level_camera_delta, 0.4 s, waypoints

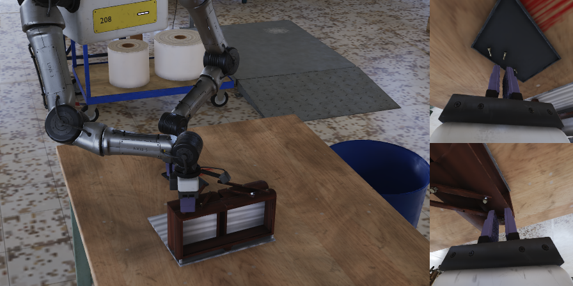R -51 991 1527, 1 100 0, 9 0 -100, 15. L -114 1128 1945, 0 100 1, 91 0 -41, 10. Base. Camera 1174, 1 46 89, 100 -2 0

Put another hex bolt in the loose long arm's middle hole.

R500473501500473500500 L502501500500493500500 B500500500
